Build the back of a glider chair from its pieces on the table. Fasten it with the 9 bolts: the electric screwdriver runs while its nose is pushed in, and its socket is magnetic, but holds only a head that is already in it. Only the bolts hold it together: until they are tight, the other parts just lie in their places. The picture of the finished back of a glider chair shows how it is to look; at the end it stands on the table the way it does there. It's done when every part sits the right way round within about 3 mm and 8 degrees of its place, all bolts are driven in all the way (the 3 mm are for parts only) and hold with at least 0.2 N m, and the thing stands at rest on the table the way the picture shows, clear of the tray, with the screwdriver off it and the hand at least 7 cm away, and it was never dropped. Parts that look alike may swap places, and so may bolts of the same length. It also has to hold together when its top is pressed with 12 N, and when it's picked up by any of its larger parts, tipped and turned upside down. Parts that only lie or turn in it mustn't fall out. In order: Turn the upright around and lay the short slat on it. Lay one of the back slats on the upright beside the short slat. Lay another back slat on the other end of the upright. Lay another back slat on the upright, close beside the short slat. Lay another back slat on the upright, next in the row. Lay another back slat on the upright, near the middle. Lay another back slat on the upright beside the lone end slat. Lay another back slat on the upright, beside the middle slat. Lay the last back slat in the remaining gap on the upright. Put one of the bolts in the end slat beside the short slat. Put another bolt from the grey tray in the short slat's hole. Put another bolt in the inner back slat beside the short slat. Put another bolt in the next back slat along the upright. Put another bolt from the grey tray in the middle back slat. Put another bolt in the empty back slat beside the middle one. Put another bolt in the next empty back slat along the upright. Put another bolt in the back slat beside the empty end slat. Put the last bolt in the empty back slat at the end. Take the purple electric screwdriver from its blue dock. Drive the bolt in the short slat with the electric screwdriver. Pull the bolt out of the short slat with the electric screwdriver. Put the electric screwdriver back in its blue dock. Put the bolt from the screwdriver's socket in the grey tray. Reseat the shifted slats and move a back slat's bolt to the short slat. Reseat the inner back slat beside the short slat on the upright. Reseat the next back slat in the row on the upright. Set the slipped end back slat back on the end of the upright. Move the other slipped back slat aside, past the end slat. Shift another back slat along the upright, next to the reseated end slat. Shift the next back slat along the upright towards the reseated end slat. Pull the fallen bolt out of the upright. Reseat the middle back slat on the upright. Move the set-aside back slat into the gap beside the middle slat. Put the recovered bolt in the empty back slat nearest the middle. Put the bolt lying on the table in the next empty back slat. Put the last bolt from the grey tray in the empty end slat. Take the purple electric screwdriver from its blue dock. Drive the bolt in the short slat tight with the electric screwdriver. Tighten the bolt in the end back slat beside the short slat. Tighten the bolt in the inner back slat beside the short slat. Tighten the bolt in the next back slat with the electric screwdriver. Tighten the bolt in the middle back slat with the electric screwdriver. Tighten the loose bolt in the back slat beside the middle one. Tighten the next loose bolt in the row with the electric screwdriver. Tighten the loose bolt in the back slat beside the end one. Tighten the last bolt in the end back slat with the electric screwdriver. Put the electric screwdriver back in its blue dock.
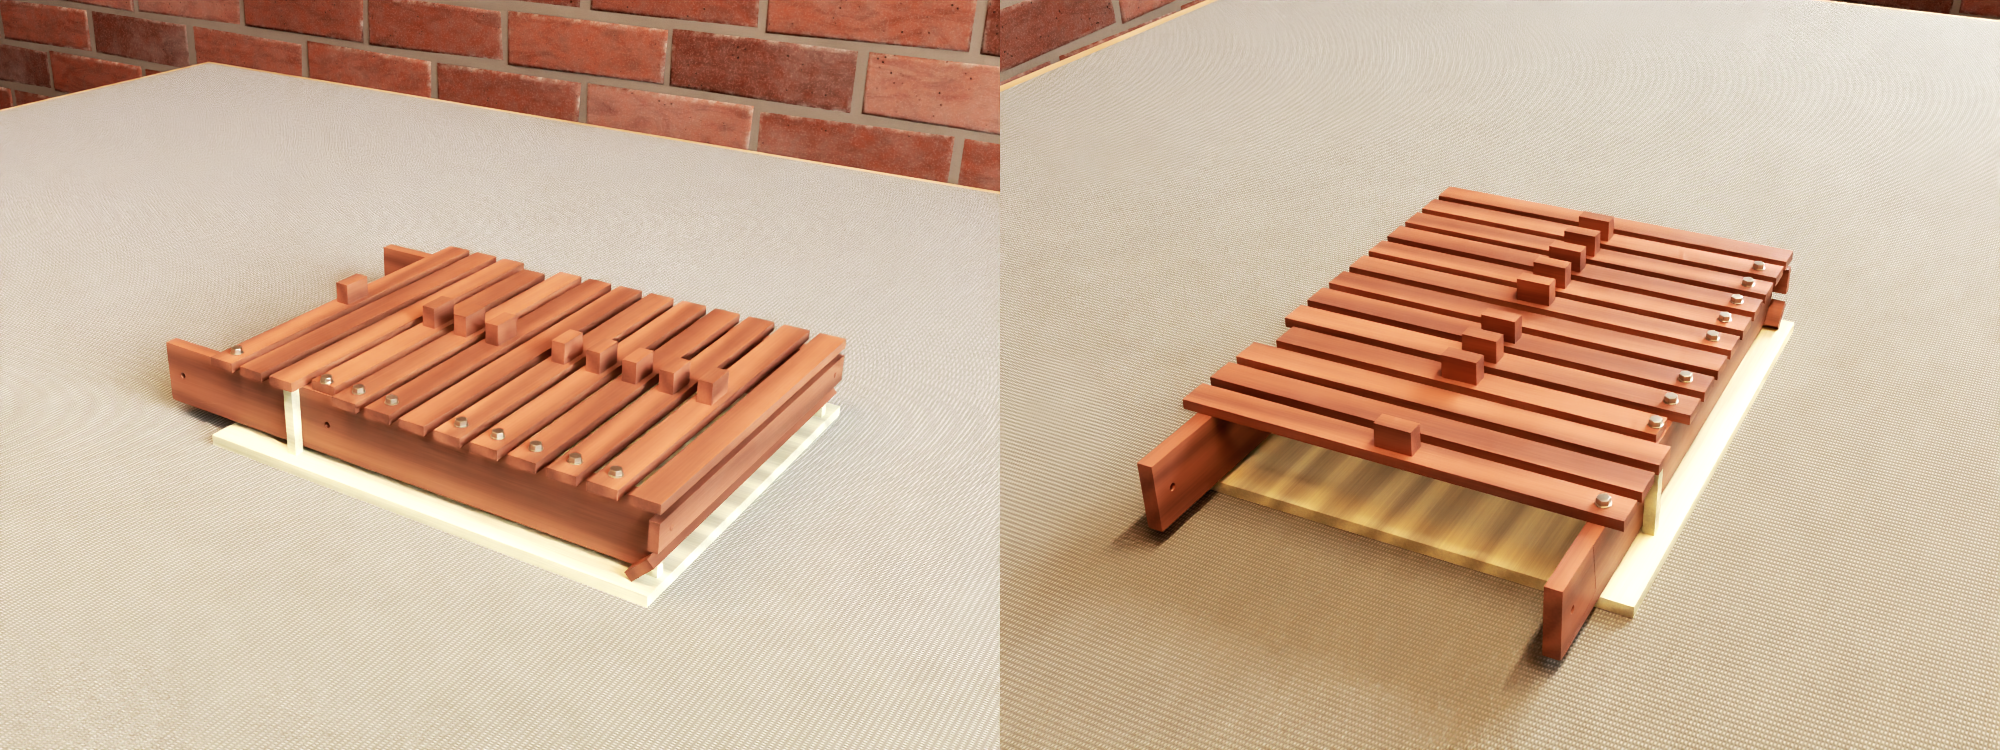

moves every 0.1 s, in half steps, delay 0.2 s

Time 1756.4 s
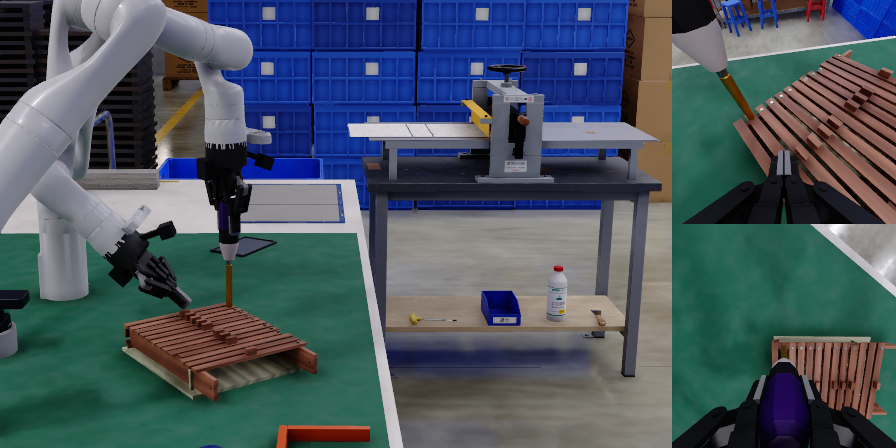C514 R450615707502600503559501419034e421517636 L429647695571570502494510401000e392515704

hold
hold
hold
hold
hold
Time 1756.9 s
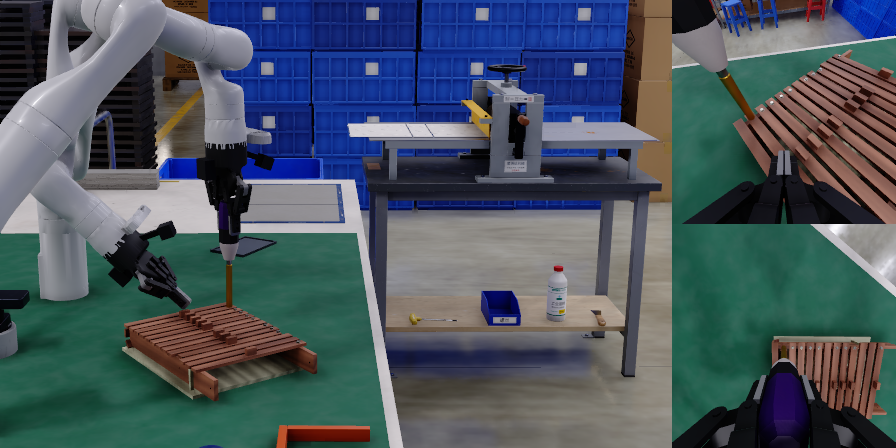C514 R450615707502600503559501419034e421517636 L429647695571570502494510401000e392515704

hold
hold
hold
hold
hold
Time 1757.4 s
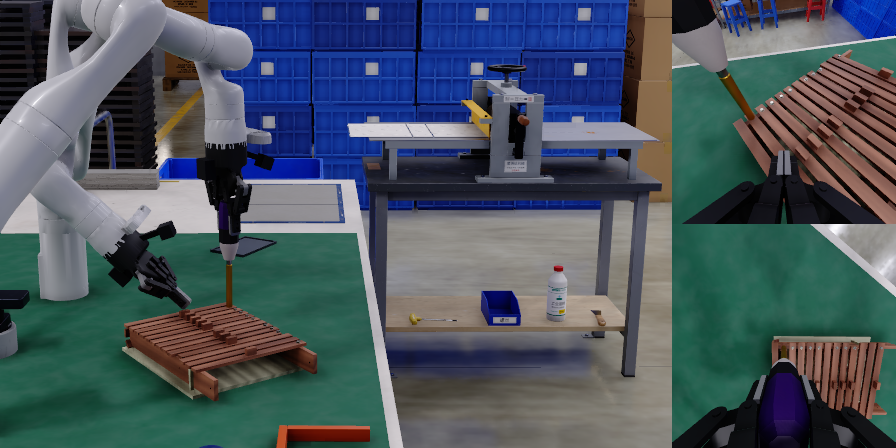C514 R450615707502600503559501419034e421517636 L429647695571570502494510401000e392515704

hold
hold
hold
hold
hold
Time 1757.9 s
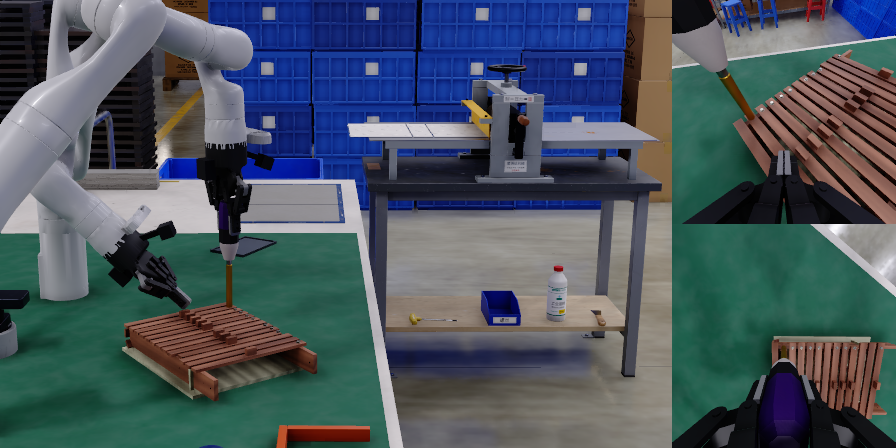C514 R450615707502600503559501419034e421517636 L429647695571570502494510401000e392515704

hold
hold
hold
hold
hold
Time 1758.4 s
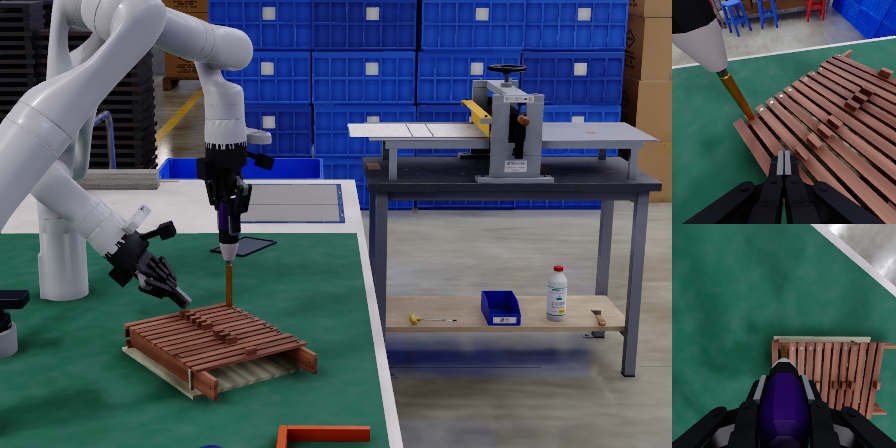C514 R450615707502600503559501419034e421517636 L429647695571570502494510401000e392515704

hold
hold
hold
hold
hold
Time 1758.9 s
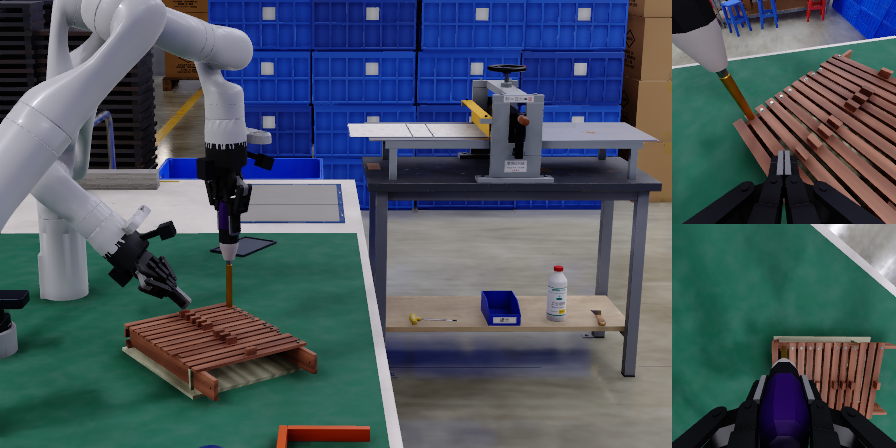C514 R450615707502600503559501419034e421517636 L429647695571570502494510401000e392515704

hold
hold
hold
hold
hold
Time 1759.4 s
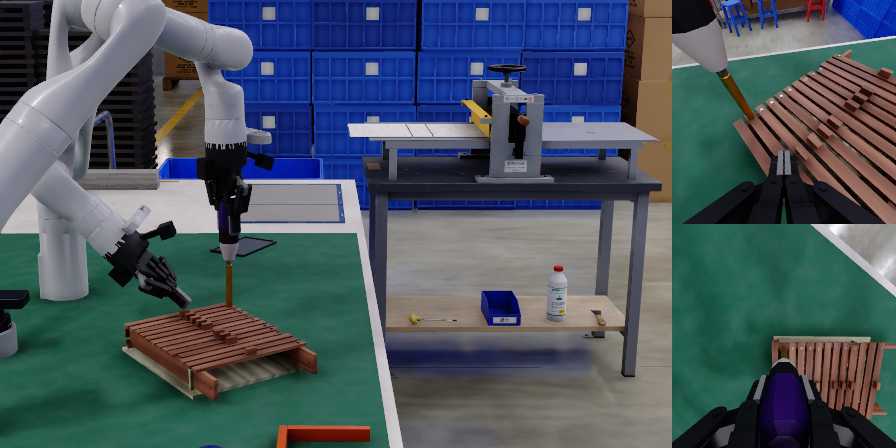C514 R450615707502600503559501419034e421517636 L429647695571570502494510401000e392515704

hold
hold
hold
hold
hold
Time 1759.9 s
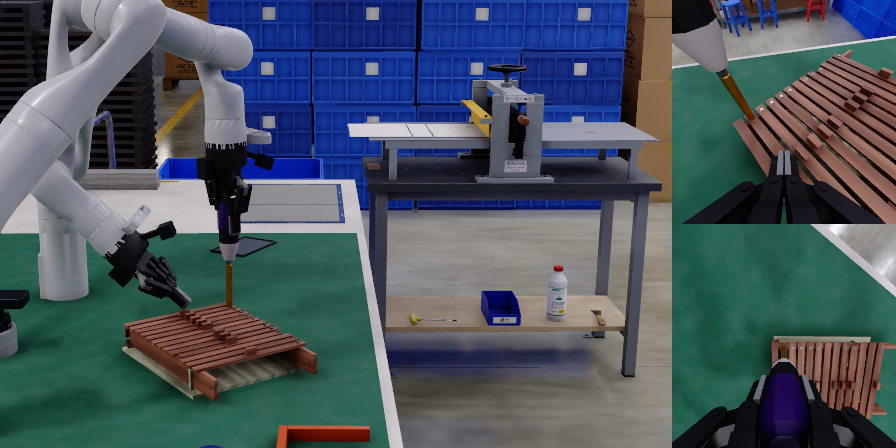C514 R450615707502600503559501419034e421517636 L429647695571570502494510401000e392515704

hold
hold
R500506500 L500506502
R500504500 L500508502
R500502500 L500510502
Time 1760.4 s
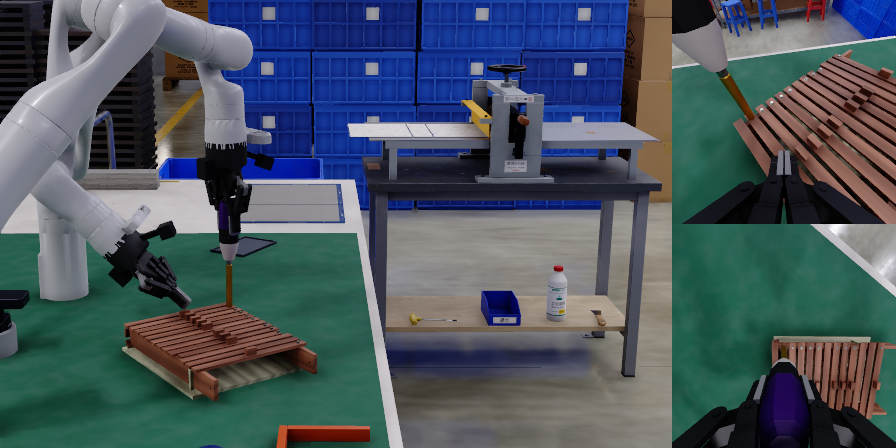C514 R450615707502600503559501419034e421517636 L429647695571570502494510401000e392515704

R500500500
R500498500
R500496498
R500494498
R500492500
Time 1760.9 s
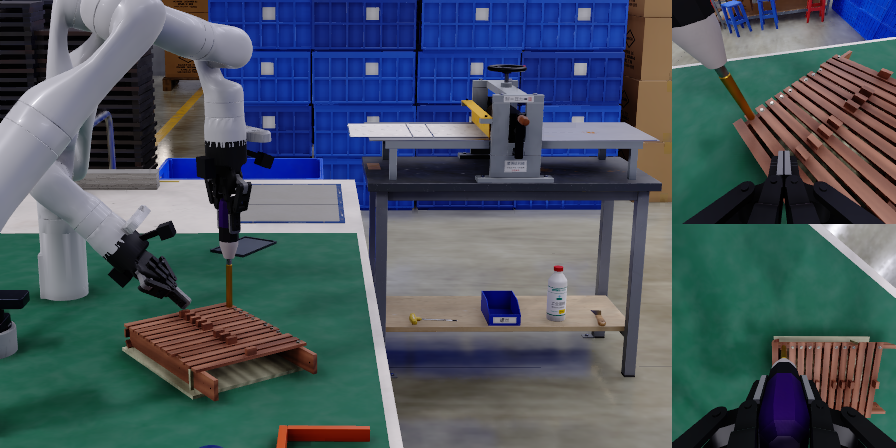C514 R450614708502600503559501419034e421517636 L429647695572570502494510401000e392515704

R500488500
R498484500
R498484500
R500488500
R500488500
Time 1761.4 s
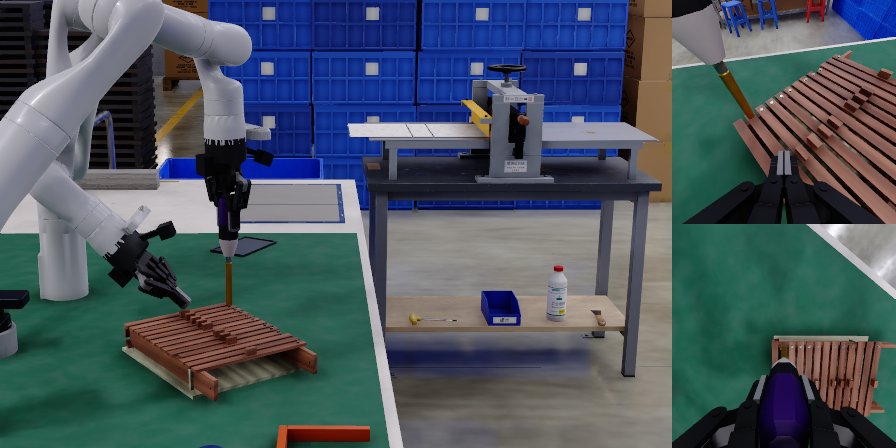C514 R450612707503600503559501419034e420516636 L429647695572570502494510401000e392515704

R500488500
R500492500
hold
R502496500
hold
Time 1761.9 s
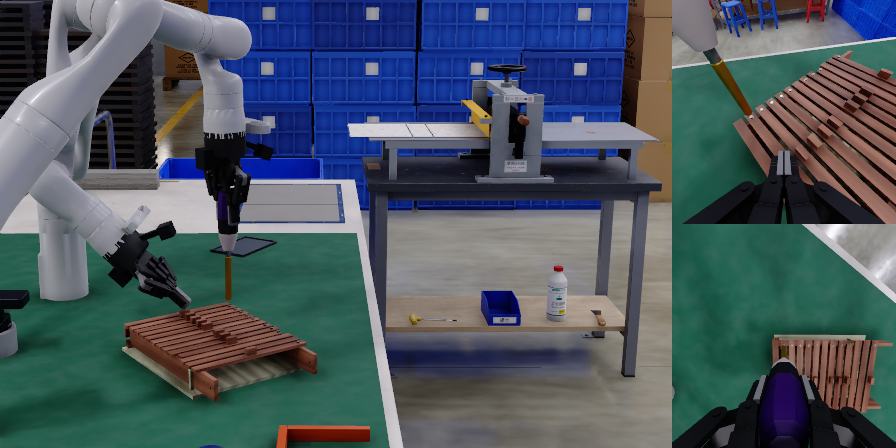C514 R450610707502600503559501419034e419516636 L429647695572570502494510401000e392515704

hold
hold
hold
hold
hold
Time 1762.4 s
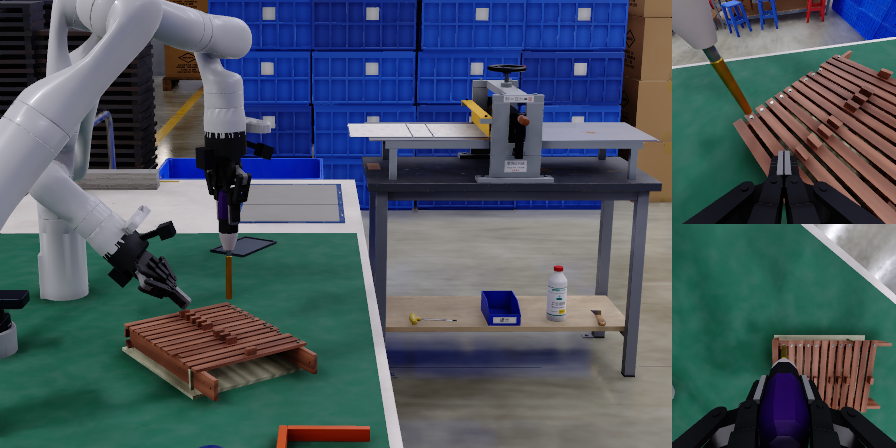C514 R450610707502600503559501419034e419516636 L429647695572570502494510401000e392515704

hold
hold
hold
hold
hold
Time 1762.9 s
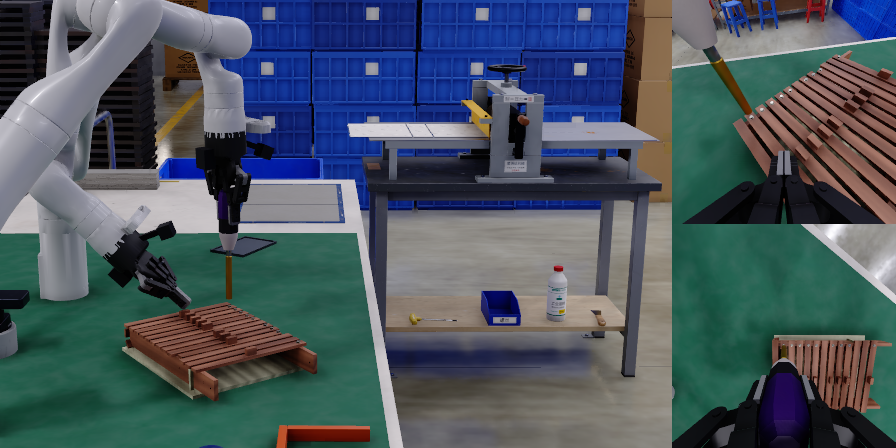C514 R450610707502600503559501419034e419516636 L429647695572570502494510401000e392515704

hold
hold
hold
hold
hold
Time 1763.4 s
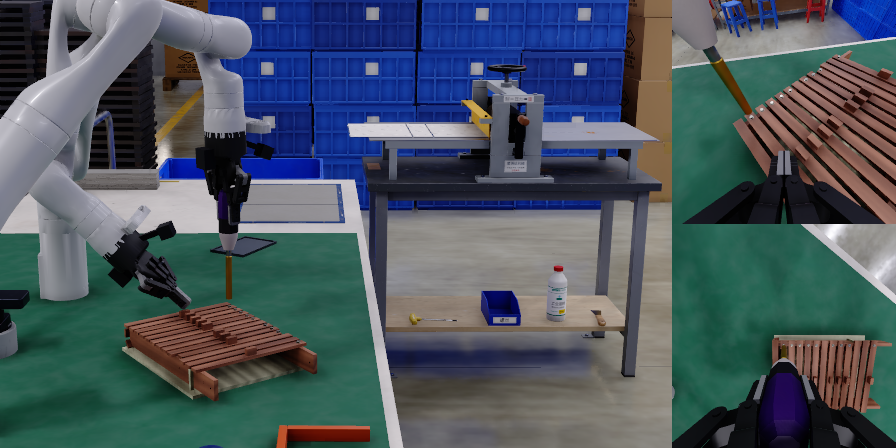C514 R450610707502600503559501419034e419516636 L429647695572570502494510401000e392515704

hold
hold
hold
hold
hold
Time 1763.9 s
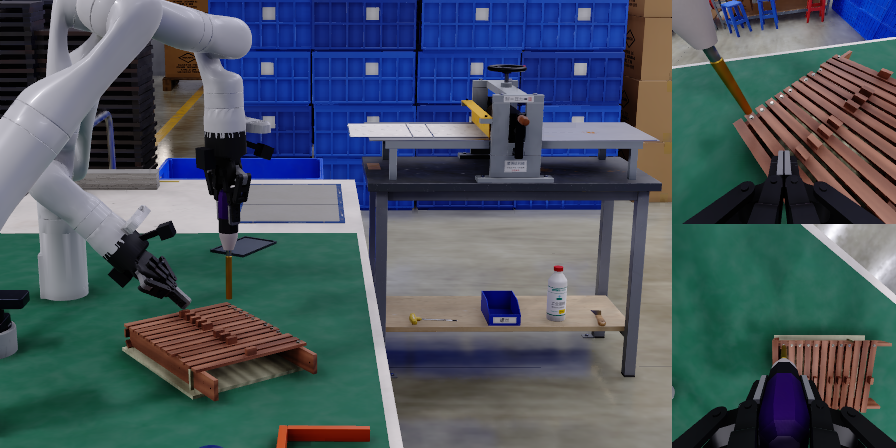C514 R450610707502600503559501419034e419516636 L429647695572570502494510401000e392515704

hold
hold
hold
hold
hold
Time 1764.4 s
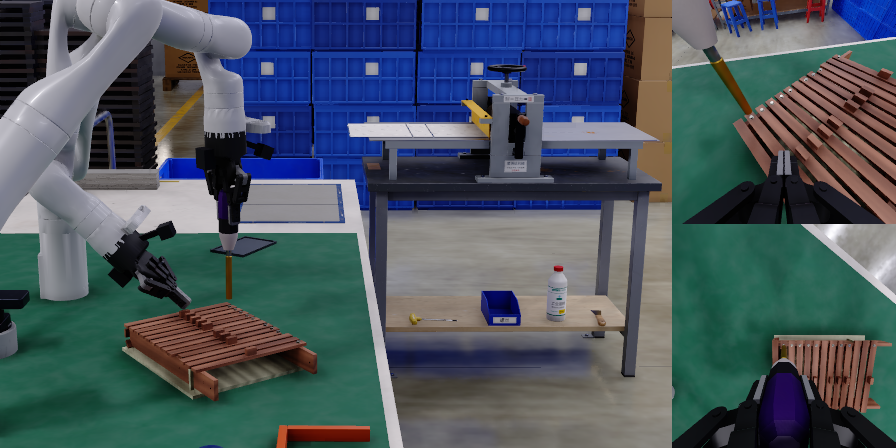C514 R450610707502600503559501419034e419516636 L429647695572570502494510401000e392515704

hold
hold
hold
hold
hold
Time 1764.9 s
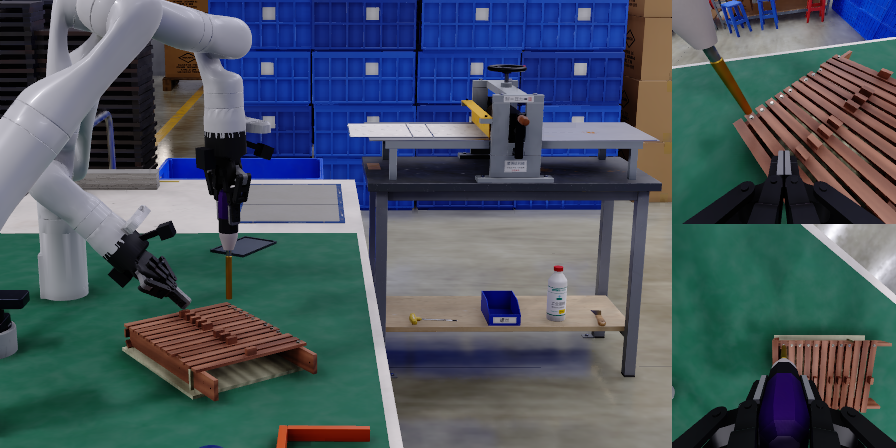C514 R450610707502600503559501419034e419516636 L429647695572570502494510401000e392515704

hold
hold
hold
hold
hold
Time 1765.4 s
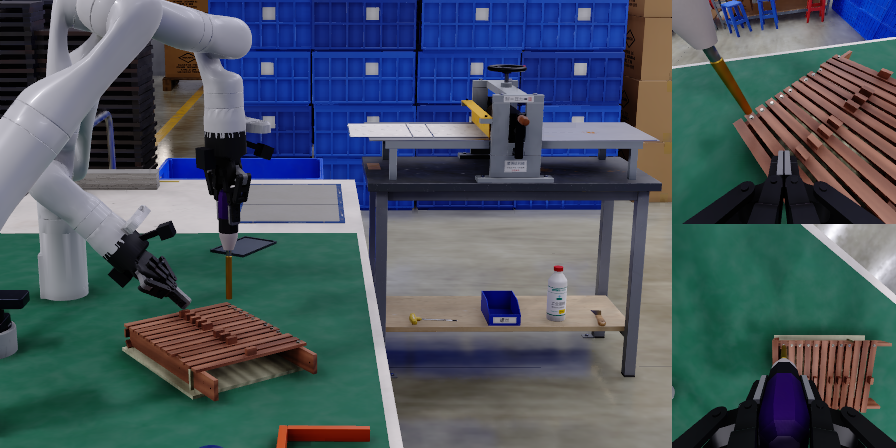C514 R450610707502600503559501419034e419516636 L429647695572570502494510401000e392515704

hold
hold
hold
hold
hold
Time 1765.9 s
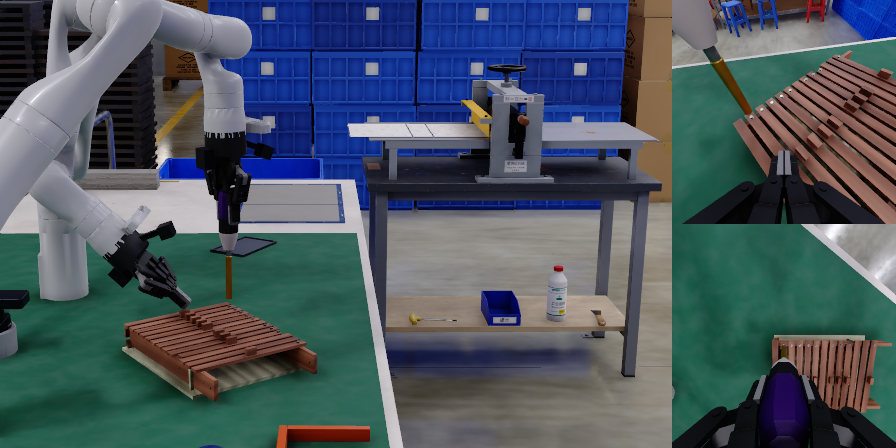C514 R450610707502600503559501419034e419516636 L429647695572570502494510401000e392515704

hold
hold
hold
hold
hold
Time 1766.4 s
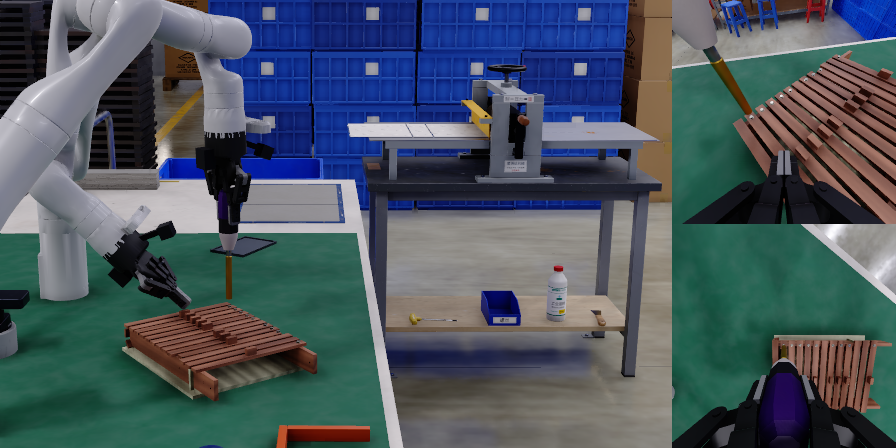C514 R450610707502600503559501419034e419516636 L429647695572570502494510401000e392515704

hold
hold
hold
hold
hold
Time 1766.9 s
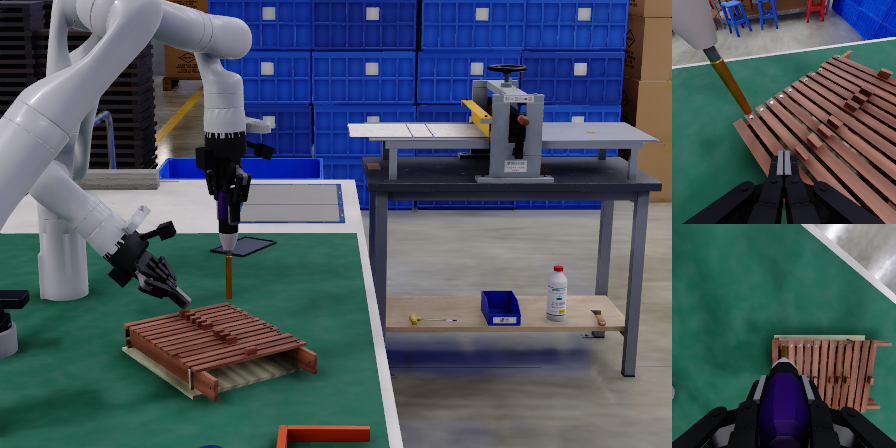C514 R450610707502600503559501419034e419516636 L429647695572570502494510401000e392515704

hold
hold
hold
hold
hold
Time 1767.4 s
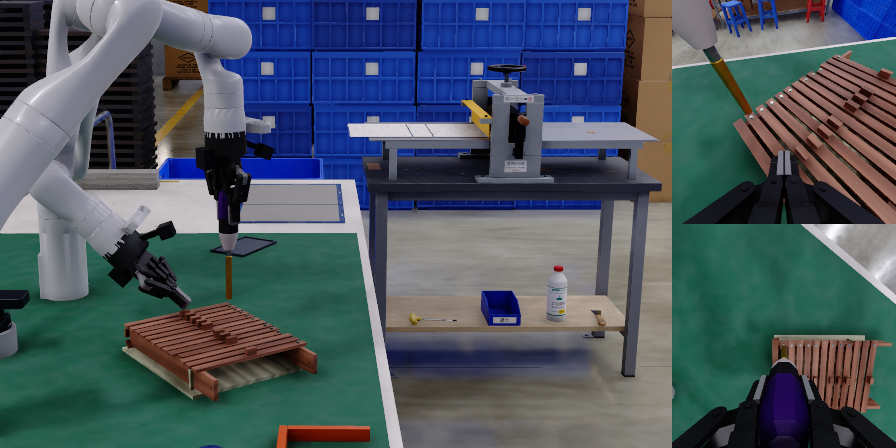C514 R450610707502600503559501419034e419516636 L429647695572570502494510401000e392515704

hold
hold
hold
hold
hold
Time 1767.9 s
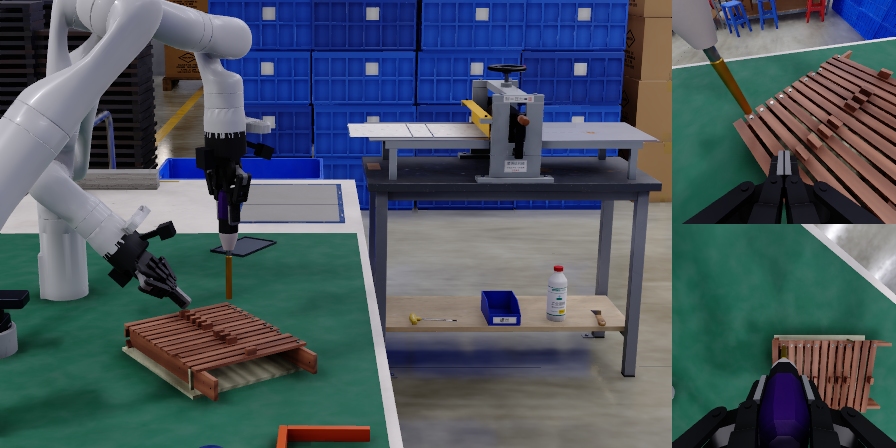C514 R450610707502600503559501419034e419516636 L429647695572570502494510401000e392515704

hold
hold
hold
hold
hold
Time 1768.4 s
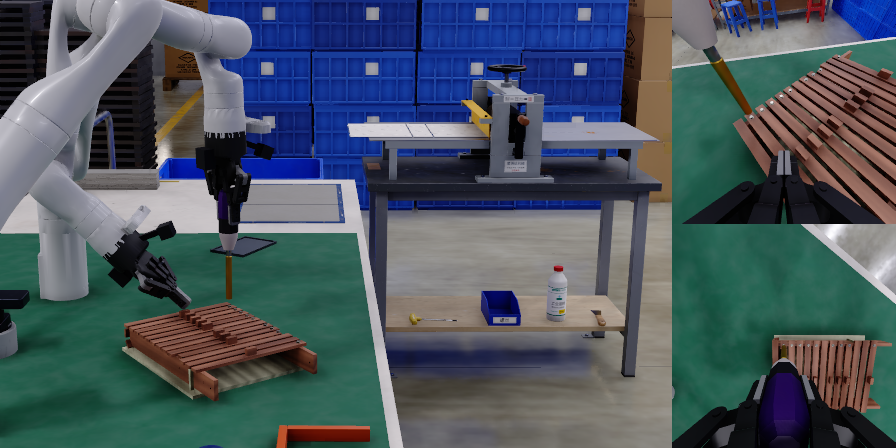C514 R450610707502600503559501419034e419516636 L429647695572570502494510401000e392515704

hold
hold
hold
hold
hold
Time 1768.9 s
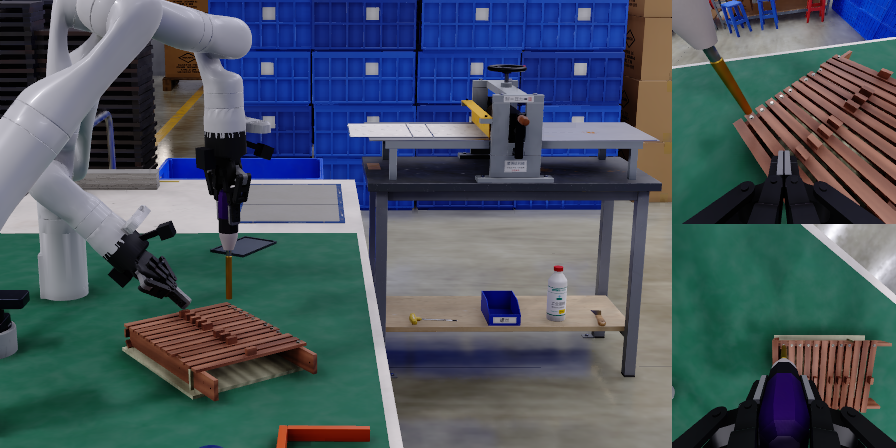C514 R450610707502600503559501419034e419516636 L429647695572570502494510401000e392515704

hold
hold
hold
hold
hold
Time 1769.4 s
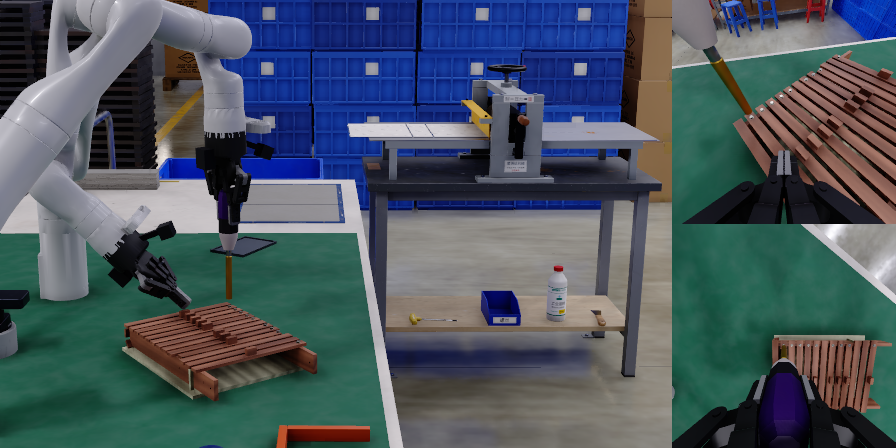C514 R450610707502600503559501419034e419516636 L429647695572570502494510401000e392515704

hold
hold
hold
hold
hold
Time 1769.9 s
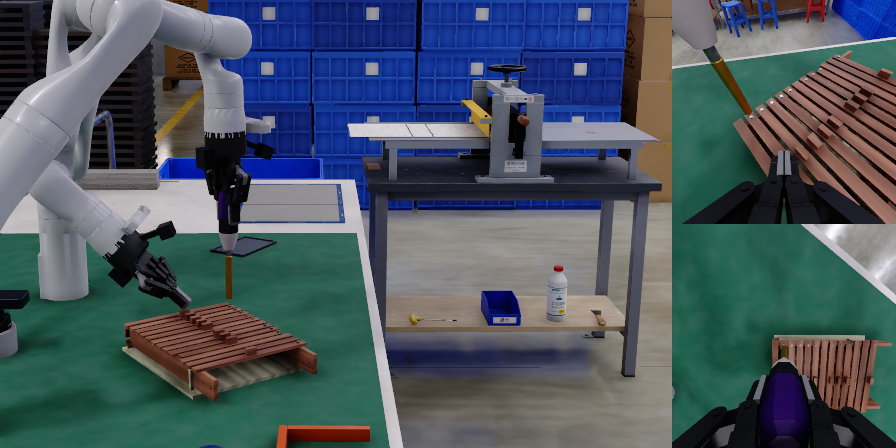C514 R450610707502600503559501419034e419516636 L429647695572570502494510401000e392515704

hold
hold
hold
hold
hold
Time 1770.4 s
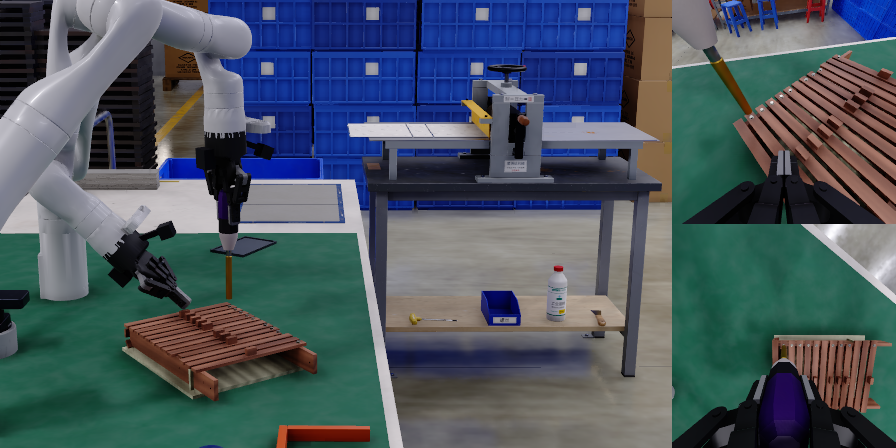C514 R450610707502600503559501419034e419516636 L429647695572570502494510401000e392515704

hold
hold
hold
hold
hold
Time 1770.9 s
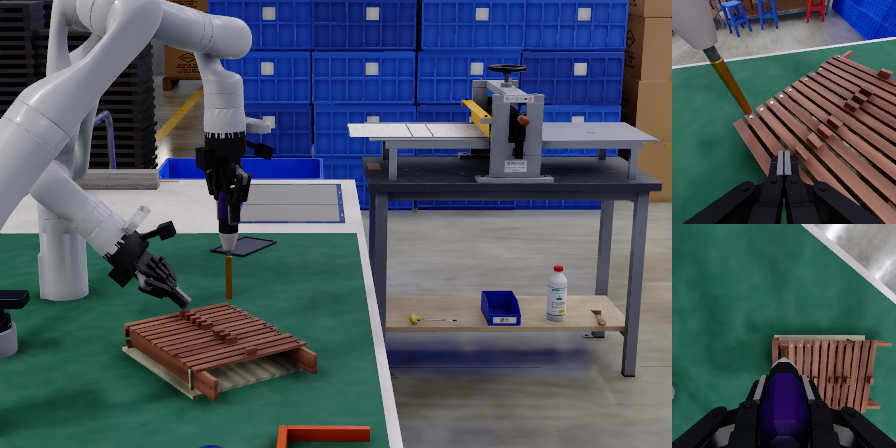C514 R450610707502600503559501419034e419516636 L429647695572570502494510401000e392515704

hold
hold
hold
hold
hold
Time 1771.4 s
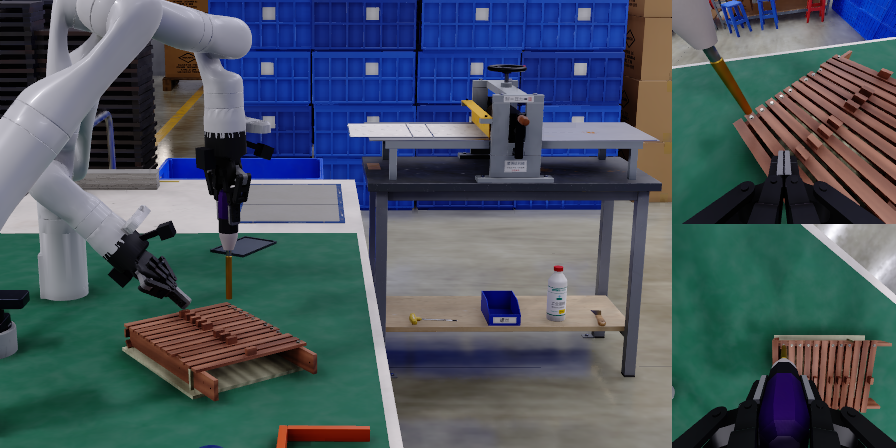C514 R450610707502600503559501419034e419516636 L429647695572570502494510401000e392515704

hold
hold
hold
hold
hold
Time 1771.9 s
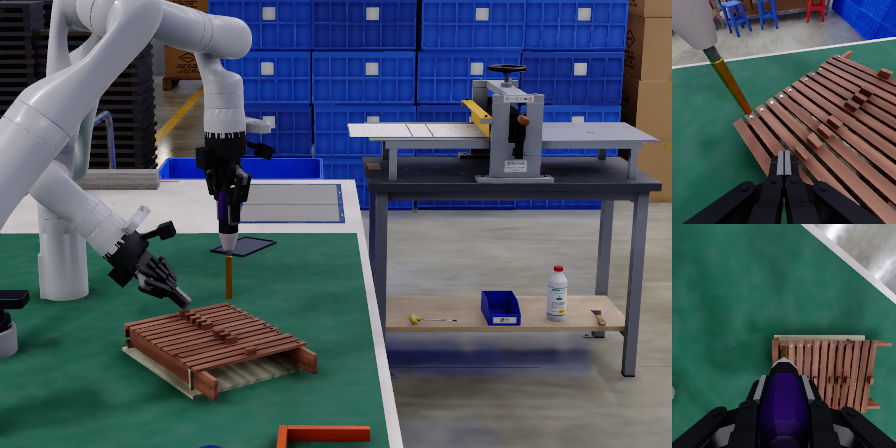C514 R450610707502600503559501419034e419516636 L429647695572570502494510401000e392515704

hold
hold
hold
hold
hold
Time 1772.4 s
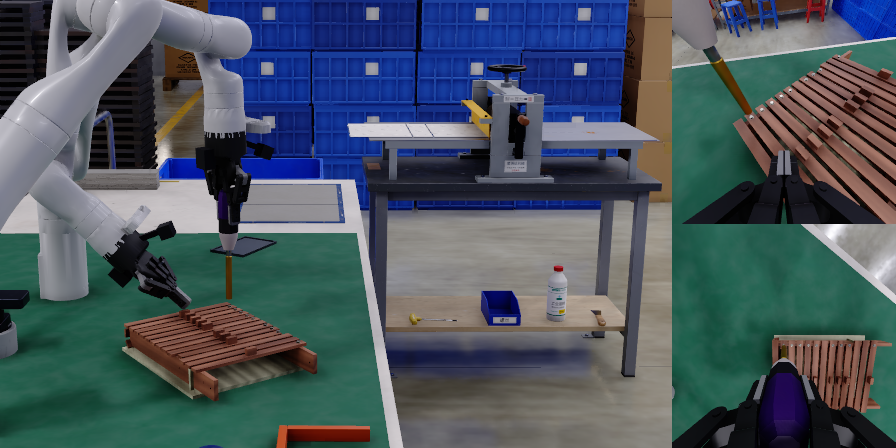C514 R450610707502600503559501419034e419516636 L429647695572570502494510401000e392515704

R500494500 L500502502
R500482500 L500484502e501484524
R500468502 L494458501502500502540
R500458502 L485430496500500500540
R499454496 L471420496500500500540
